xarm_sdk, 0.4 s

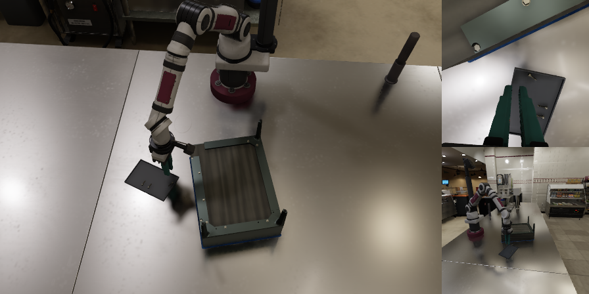R 396 -180 41, 0 -1 -100, 96 -27 1, 11. Camera 981 36 1108, -54 -5 -84, -8 100 0
arm.set_servo_cartesian([396.2, -179.9, 41.4, 179.7, 0.3, 74.1])
arm.set_gripper_position(114)

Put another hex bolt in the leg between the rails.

arm.set_servo_cartesian([406.5, -193.5, 50.7, 180.2, 0.4, 91.7])
